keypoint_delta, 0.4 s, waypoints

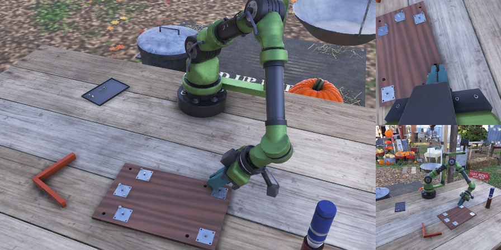R 63 711 634, -57 78 25, 41 0 91, 7. Camera 1502, -1 64 77, 100 1 0

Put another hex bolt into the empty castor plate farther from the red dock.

R506505494489492505494492512
